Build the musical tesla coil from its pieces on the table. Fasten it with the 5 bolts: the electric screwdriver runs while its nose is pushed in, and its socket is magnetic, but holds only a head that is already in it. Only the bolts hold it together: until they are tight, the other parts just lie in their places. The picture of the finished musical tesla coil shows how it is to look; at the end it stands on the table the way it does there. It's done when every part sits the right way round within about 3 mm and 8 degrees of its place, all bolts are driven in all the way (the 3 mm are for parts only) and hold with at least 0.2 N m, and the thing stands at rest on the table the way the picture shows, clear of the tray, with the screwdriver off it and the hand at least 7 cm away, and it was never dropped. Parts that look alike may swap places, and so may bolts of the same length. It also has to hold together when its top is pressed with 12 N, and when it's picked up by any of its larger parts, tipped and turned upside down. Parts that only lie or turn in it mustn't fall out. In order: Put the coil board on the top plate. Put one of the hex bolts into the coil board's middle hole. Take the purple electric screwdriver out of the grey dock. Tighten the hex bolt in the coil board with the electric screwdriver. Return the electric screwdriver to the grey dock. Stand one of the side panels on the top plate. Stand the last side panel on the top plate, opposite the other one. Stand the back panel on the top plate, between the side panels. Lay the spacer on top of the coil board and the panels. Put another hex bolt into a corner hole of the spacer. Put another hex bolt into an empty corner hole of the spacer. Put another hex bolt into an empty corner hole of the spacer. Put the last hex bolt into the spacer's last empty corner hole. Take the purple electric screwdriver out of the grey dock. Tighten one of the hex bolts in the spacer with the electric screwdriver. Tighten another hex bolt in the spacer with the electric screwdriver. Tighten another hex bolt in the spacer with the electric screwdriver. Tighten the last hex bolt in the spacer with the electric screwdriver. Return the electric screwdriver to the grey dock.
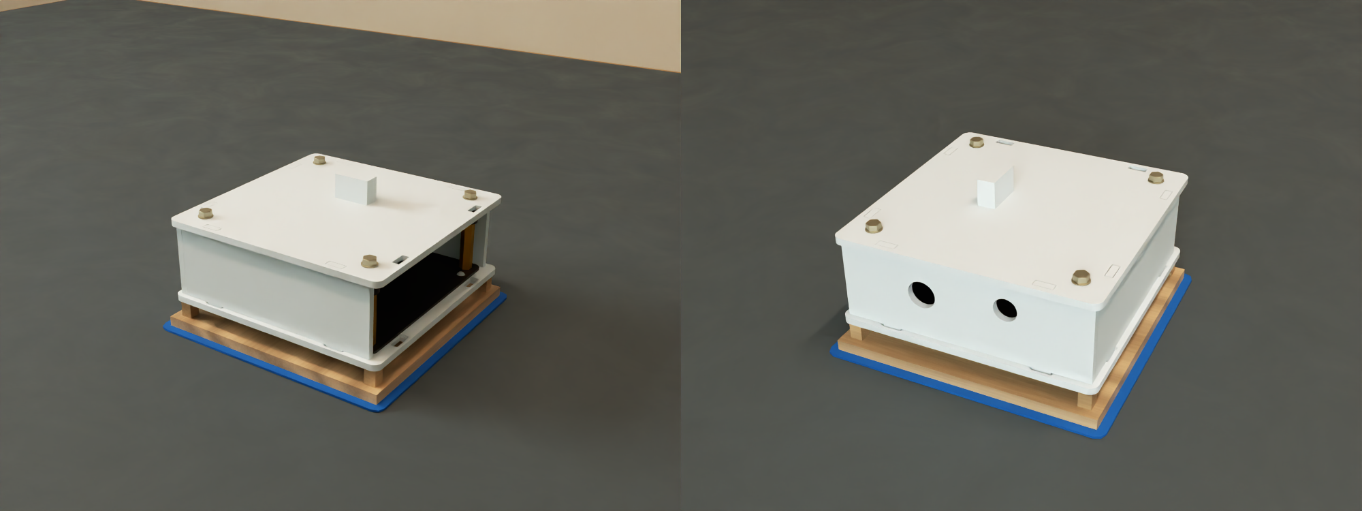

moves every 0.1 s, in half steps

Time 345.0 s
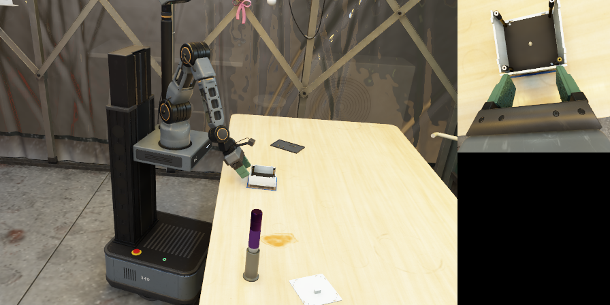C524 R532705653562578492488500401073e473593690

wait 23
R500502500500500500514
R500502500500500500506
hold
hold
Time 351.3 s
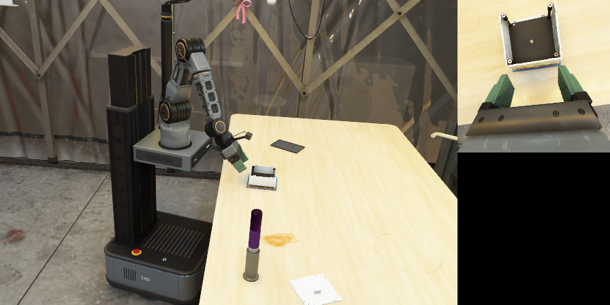C524 R529699654562578492490498401079e468590696

R506500498487480513490
R509502499480470518500
R509502499477462523489
R509500499478458524500
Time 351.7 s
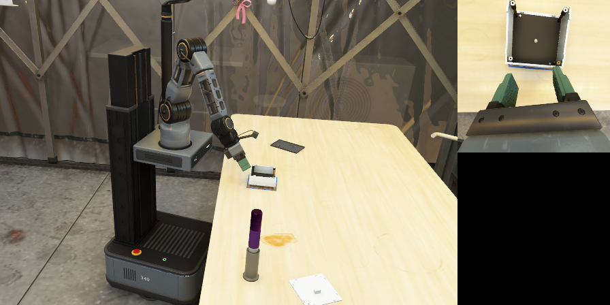C524 R531699654551586494516484403063e469590696

R509500499478456524494
R509500499479452526500
R509502499480450525493
R508502497482450524500
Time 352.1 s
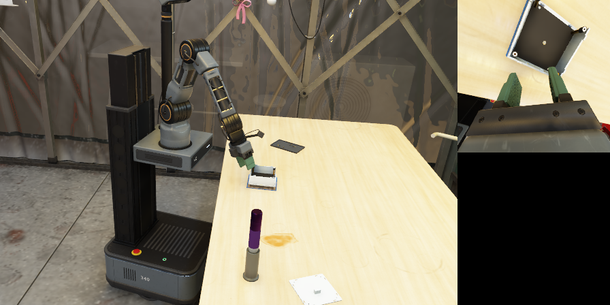C524 R533699653536593496552476418050e472591696

R509500499485450524494
R509500499486450526500
R507500500488448525494
R506500498492448524500
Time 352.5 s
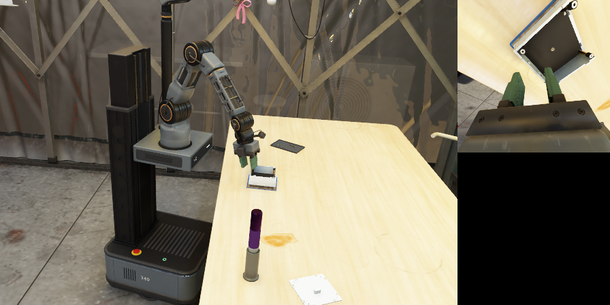C524 R534699653519598498583482448038e477593695

R508500497494448523495
R509500499497452521500
R507498500498458518500
R504498499500468514500
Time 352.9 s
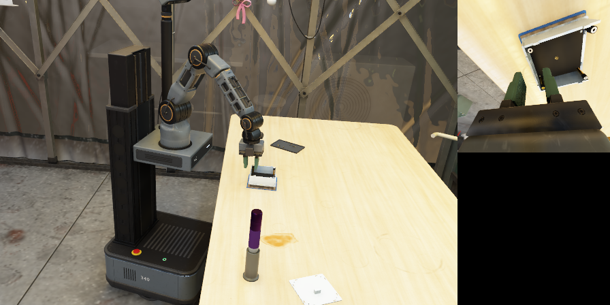C524 R536699653505600499598495479033e481595694

R504498499500476512500
R503500501502486506500
R500500500501496502503
hold
R500500500
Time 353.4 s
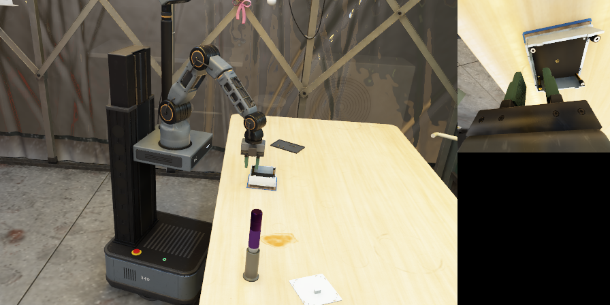C524 R536699653501600500599499488033e483596693

hold
R500500500500500500503
R500500500500500500495
hold
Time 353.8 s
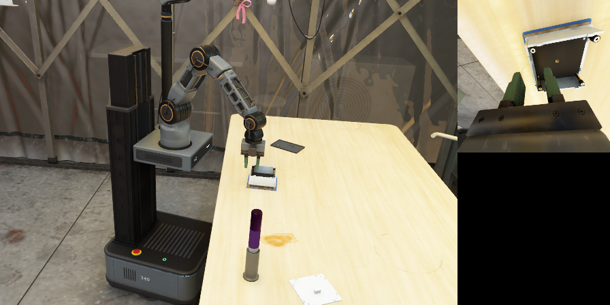C524 R536699653501600500599499488036e483596693

hold
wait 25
R500500500500500500497
R499504498
R499508498
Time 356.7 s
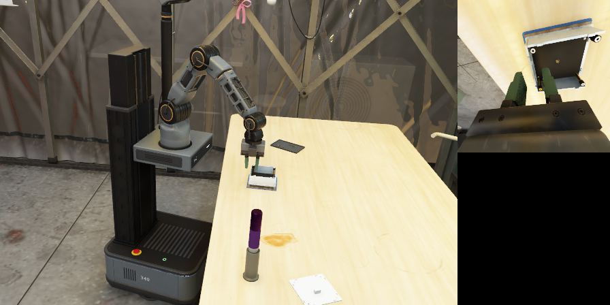C524 R536700653501600500599499488030e483596693

R499512498
R497516499500500500497
R496518498
R498518497498500501497
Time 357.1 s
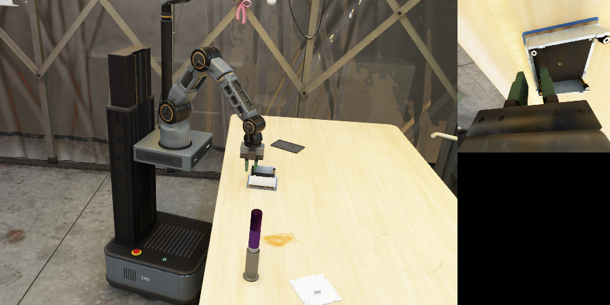C524 R536703653501600500599499488022e485598692

R500516500
R501512502500500500497
R500508500
R500504500500500500497
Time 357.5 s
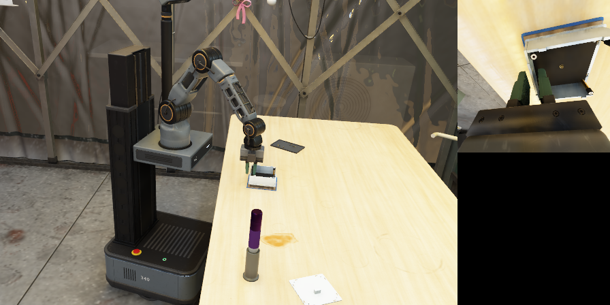C524 R536705653500600500599500488016e486599691

hold
hold
R500500500500500500497
hold
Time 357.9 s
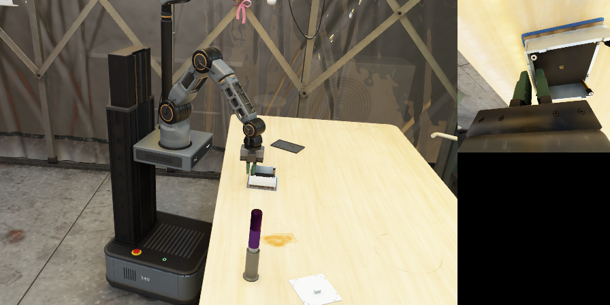C524 R536705653500600500599500488013e486599691

R500500500500500500497
hold
R500500500500500500497
hold
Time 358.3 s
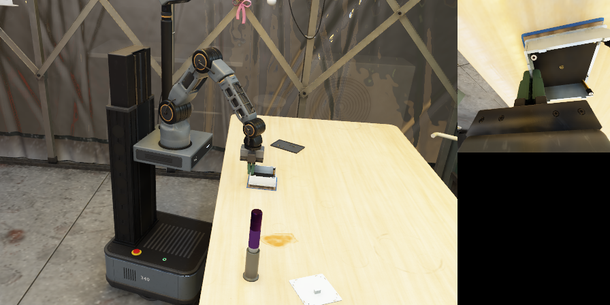C524 R536706653500600500599500488003e486599691

R500500500500500500497
hold
hold
R500500500500500500507
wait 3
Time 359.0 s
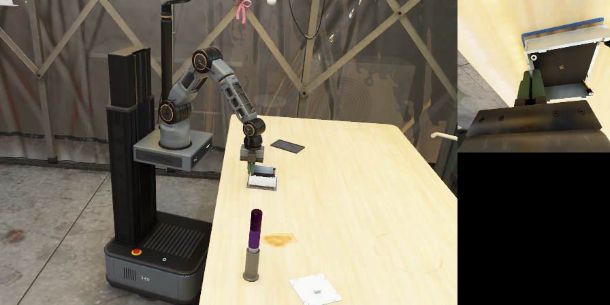C524 R536706653500600500599500488002e486599691

hold
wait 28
R500498500
R497494499
R496486501
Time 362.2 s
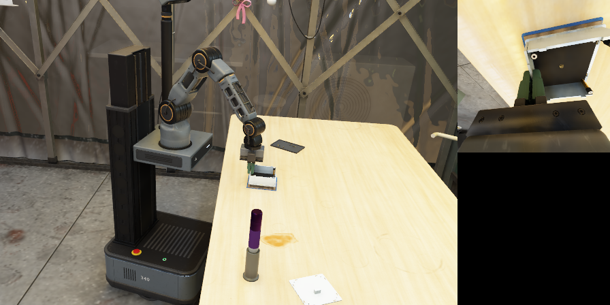C524 R536705653500600500599500488003e486598691

R491480501
R490474499
R488466500500502500500
R489460502500506500500
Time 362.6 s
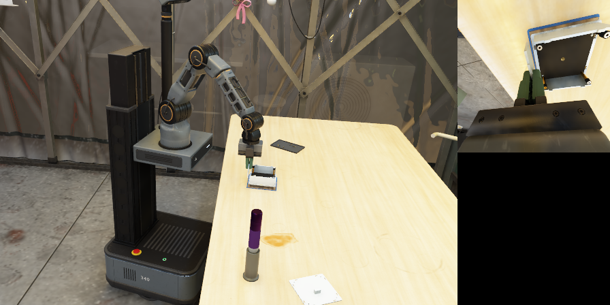C524 R533698653501600500599499486003e482596693

R492458503502516499500
R496462501502526499500
R498470501502538499500
R499476503502550499500
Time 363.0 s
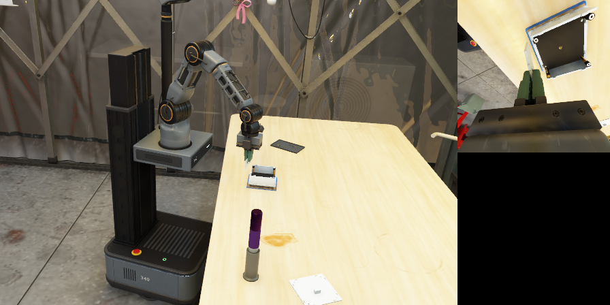C524 R532691653502600501593499464003e478593696

R499482503502558499500
R499486503503562498500
R499490503503562498500
R498490501503562498500
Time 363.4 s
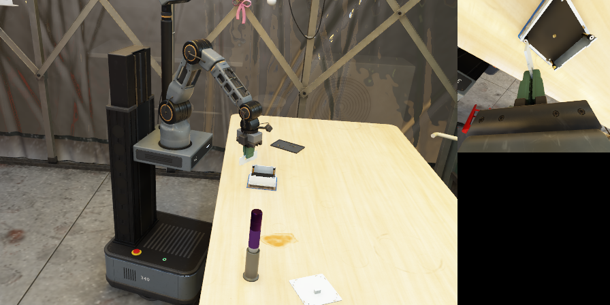C524 R532688654503600502567499426003e476592698

R499488503503564498500
R499488503504564499500
R501488504506562498500
R501488504506562498500
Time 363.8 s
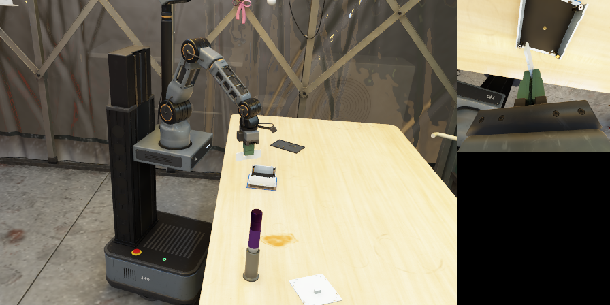C524 R532685655506600504525502403003e474591699

R498488504504564499500
R498488504506564501500
R498488504507564500500
R498484501507562500500
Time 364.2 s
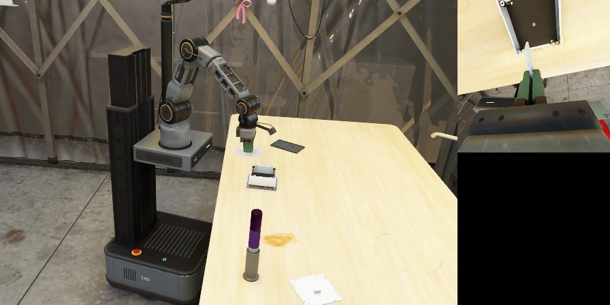C524 R532682656508600505476507403003e472590700

R496478501507562503500
R496474498507564503500
R495470496506564506500
R493468493507564507500
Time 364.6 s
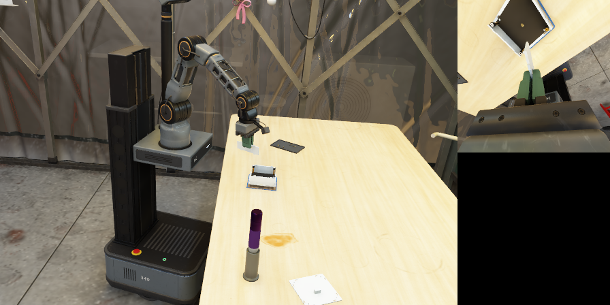C524 R531676655507600507434510426003e470589701

R495476492505562508500
R497490492503562508500
R501512494500562507500
R504534495498562508500
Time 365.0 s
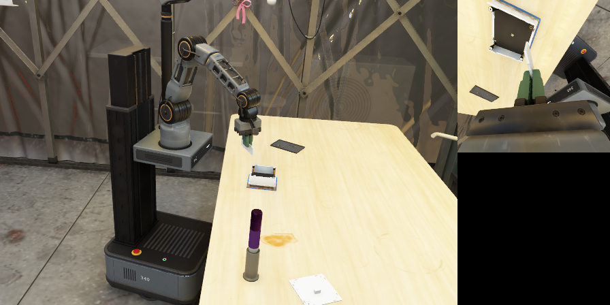C524 R530676653505600506407506465003e470589701

R506558498496562508500
R510570501494558506500
R510572501493548504500
R507570500495536503500
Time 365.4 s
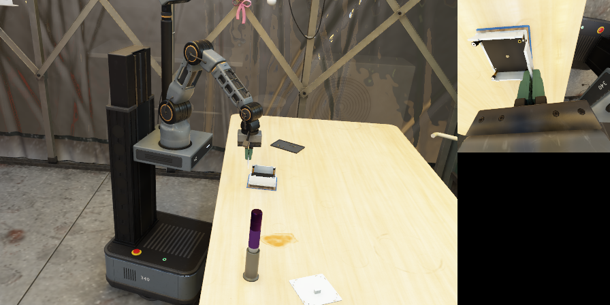C524 R532691653501600501400501504003e477592697

R506562498497522502500
R506552498497512499500
R509540499
R509530499500502500500
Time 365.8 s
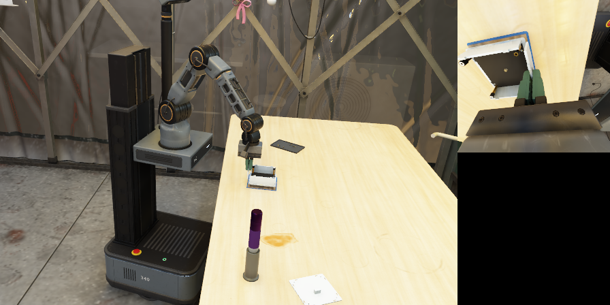C524 R534702653500600500401500512003e483596693

R508520497
R506512498
hold
hold
hold
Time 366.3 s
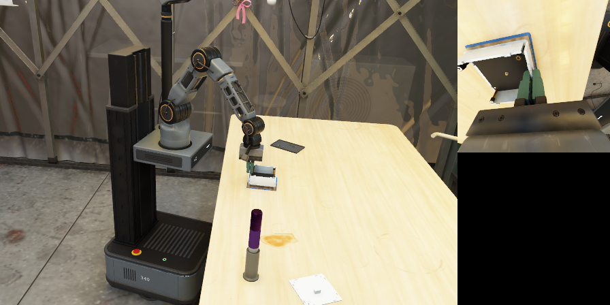C524 R535704653500600500401500512003e485598691

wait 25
R503502501
R504502499
R504504499
R503504501
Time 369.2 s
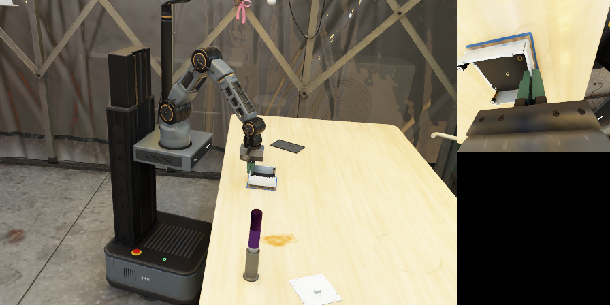C524 R536705653500600500401500512003e485598691

R503506501
R502506499
R500506500
R500504500
hold
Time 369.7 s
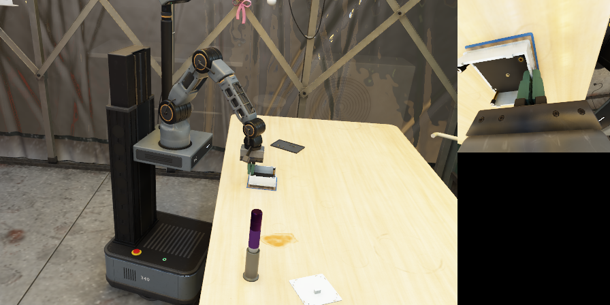C524 R536706653500600500401500512003e486599691

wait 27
R499502498
R499500498
hold
hold
hold
hold
hold
R499500498500500500514
R499500498500500500509
hold
hold
hold
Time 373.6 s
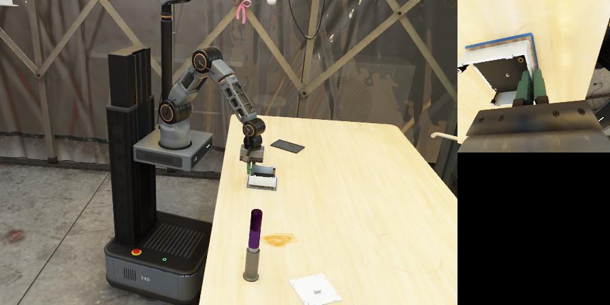C524 R536705652500600500401500512011e486599691

hold
R500496500500500500509
R500488500
R500480500500500500517
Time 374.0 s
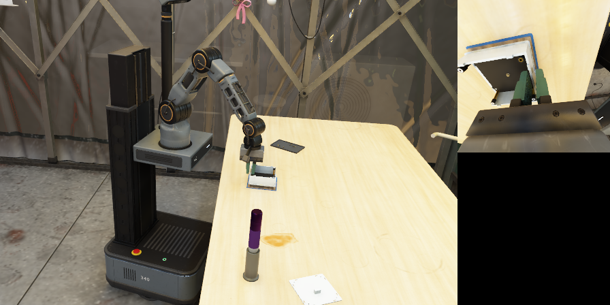C524 R536704652500600500401500512012e485598691

R502476499
R502478499500500500521
R501482502
R501488502
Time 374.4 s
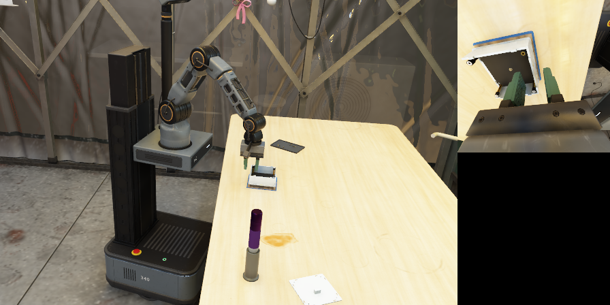C524 R536700652501600500401500512034e483597693

hold
hold
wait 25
R500498500500500500503
R514492503
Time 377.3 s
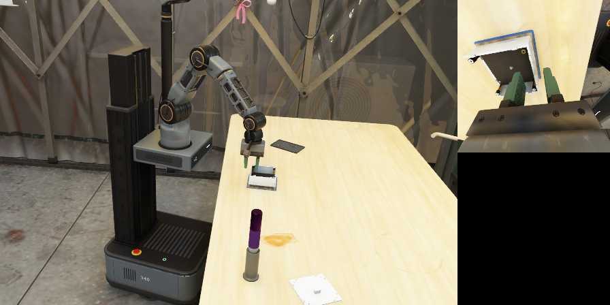C524 R536699653500600500401500512034e483596693

R529484505500500500497
R537484505
R537484505498502501493
R532486505
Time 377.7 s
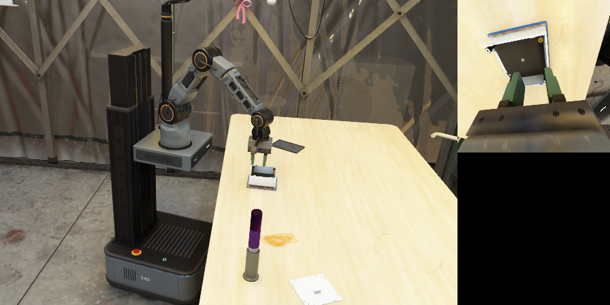C524 R544695654500600500401500513033e486598693

R527488504500500500500
R516494502
hold
hold
hold
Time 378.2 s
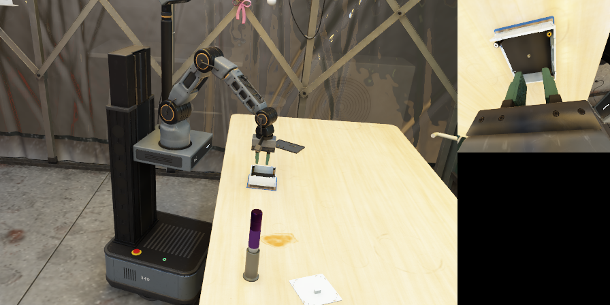C524 R547694654500600500401500513030e487599693

hold
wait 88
R500494500
R500482500e500482500
R500466500e502464499
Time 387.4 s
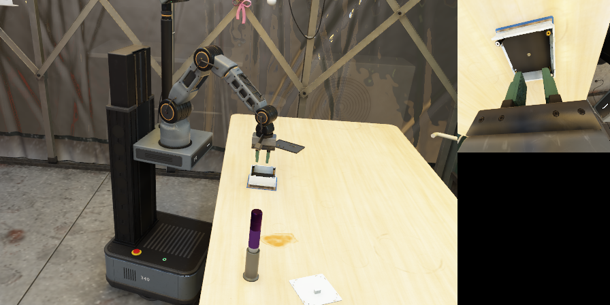C524 R547691654500600500401500513030e487597694

R500452500e502450499
R498446501e502444499
R500442500e502438499
R500444500e505436497
